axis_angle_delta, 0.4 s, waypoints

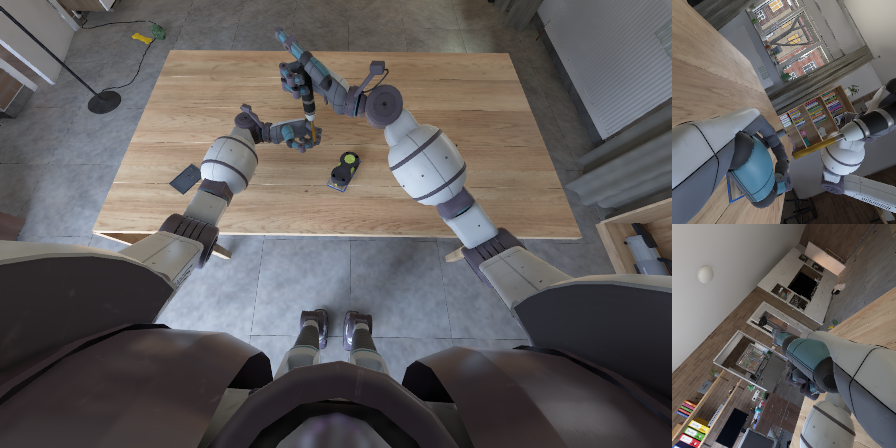R 558 168 1154, -42 90 6, 91 42 -1, 0, tips 85 117 98, 32 50 83, 7 47 76. L 596 100 923, -74 -67 6, -66 75 9, 0, tips 25 -49 133, 28 -65 135, 9 -55 83. Base. Camera 108 3 1504, 36 2 -93, 6 -100 0

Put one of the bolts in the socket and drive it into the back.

right position: 0.0 0.0 0.1; rotation: -0.80 -0.60 -0.01 0.4; thumb: -0.1 0.1 0.0; index: 0.0 0.2 -0.3; middle: 0.0 0.2 -0.4
left position: -0.1 -1.5 0.2; rotation: -0.82 -0.58 0.02 11.6; gripper: 0.0; thumb: 0.1 -0.4 -0.2; index: 0.0 0.2 -0.1; middle: 0.0 0.0 0.1
